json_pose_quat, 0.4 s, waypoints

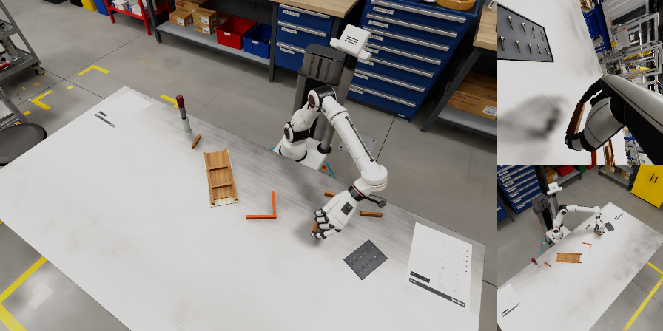R 554 327 803, 5 -50 -86, 100 4 4, 58, tips 22 12 176, 21 119 178, 9 64 89, -14 61 79, -31 59 72. Base. Camera 1155 350 1847, -53 -32 -78, -52 86 0
{"arm": {"position": [0.554, 0.327, 0.803], "rotation": [0.203, 0.673, 0.691, -0.167], "gripper": 0.058, "thumb": [0.022, 0.012, 0.176], "index": [0.021, 0.119, 0.178], "middle": [0.009, 0.064, 0.089], "ring": [-0.014, 0.061, 0.079], "little": [-0.031, 0.059, 0.072]}, "base": [0.000, 0.000, 0.000]}

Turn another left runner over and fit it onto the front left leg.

{"arm": {"position": [0.555, 0.328, 0.789], "rotation": [0.226, 0.633, 0.713, -0.199], "gripper": 0.043, "thumb": [0.022, 0.029, 0.175], "index": [0.022, 0.102, 0.177], "middle": [0.009, 0.064, 0.088], "ring": [-0.015, 0.061, 0.080]}}
